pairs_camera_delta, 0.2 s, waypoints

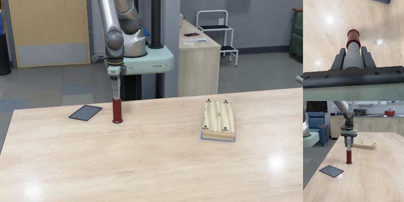R -151 -44 1694, 0 92 40, 8 -40 91, 35. Base. Camera 771, 0 -92 -39

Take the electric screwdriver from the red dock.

position x=+0 y=-3 z=-1 rotation rx=-0.1 ry=+0.0 rz=+0.0 grip=-10
